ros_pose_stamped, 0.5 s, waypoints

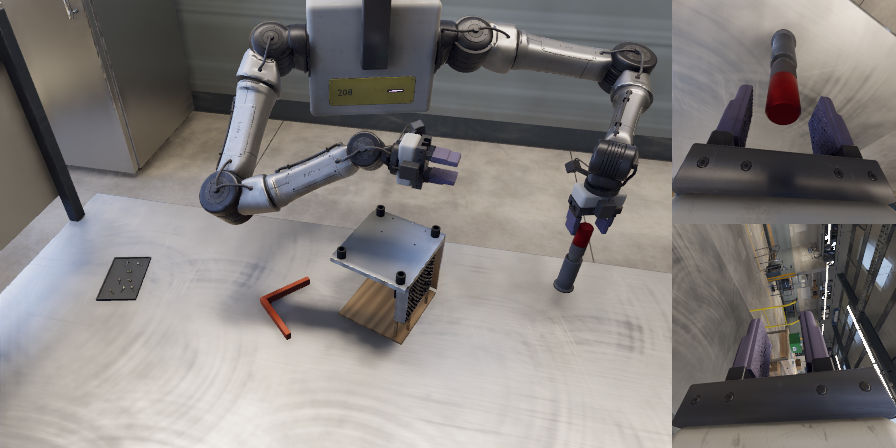R 430 118 379, 41 91 -1, 0 0 100, 33. L 405 454 194, 0 0 -100, 0 100 0, 58. Base. Camera 1281 -154 960, -77 4 -64, 6 100 -1
right_pose: {position: {x: 0.4300, y: 0.1183, z: 0.3787}, orientation: {x: 0.150, y: 0.693, z: 0.689, w: 0.148}}
right_gripper: {position: 0.0327}
left_pose: {position: {x: 0.4048, y: 0.4535, z: 0.1942}, orientation: {x: -0.001, y: 1.000, z: 0.000, w: 0.000}}
left_gripper: {position: 0.0584}
base: {forward: 0.0000, left: 0.0000, turn_left: 0.000}

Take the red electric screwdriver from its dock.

right_pose: {position: {x: 0.4301, y: 0.1183, z: 0.3788}, orientation: {x: 0.150, y: 0.694, z: 0.689, w: 0.147}}
left_pose: {position: {x: 0.4056, y: 0.4525, z: 0.1450}, orientation: {x: 0.000, y: 1.000, z: 0.000, w: 0.001}}
